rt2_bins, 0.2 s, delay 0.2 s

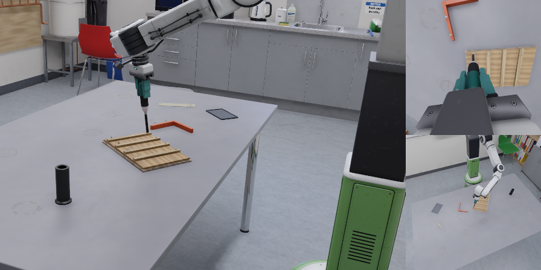R 788 -294 192, -8 -12 -99, -89 45 2, 31. Base. Camera -11 1332 682, 30 -89 -34, -94 -34 7

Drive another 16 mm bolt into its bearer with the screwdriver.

0 133 137 125 116 136 128 255 128 128 128
